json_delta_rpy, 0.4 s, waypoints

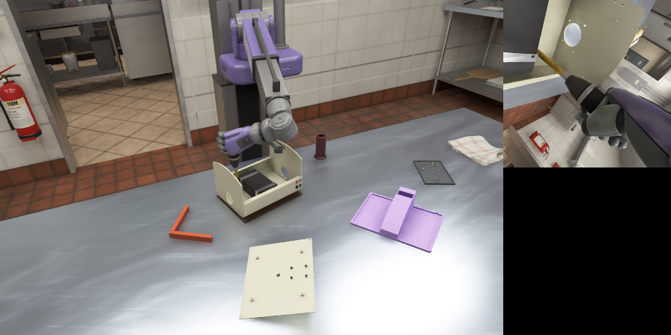R 557 -309 187, -93 -33 -18, 37 -89 -26, 0, tips 37 65 102, 19 31 75, 5 29 74, -8 26 68, -19 28 64. Base. Camera 1535 -523 711, -81 26 -53, 34 94 -6

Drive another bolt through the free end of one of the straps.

{"arm": {"position": {"x": -1.5, "y": 6.1, "z": -8.4}, "rotation": {"roll": 0.1, "pitch": -0.4, "yaw": 0.0}, "thumb": {"thumb_x": -2.6, "thumb_y": 9.8, "thumb_z": -5.5}, "index": {"index_x": 0.0, "index_y": -1.0, "index_z": -22.9}, "middle": {"middle_x": 0.0, "middle_y": -0.4, "middle_z": -1.1}, "ring": {"ring_x": -0.3, "ring_y": 2.9, "ring_z": -15.0}, "little": {"little_x": 1.2, "little_y": 0.5, "little_z": 0.2}}, "base": {"forward": 0.2, "left": 0.0, "turn_left": 0.0}}
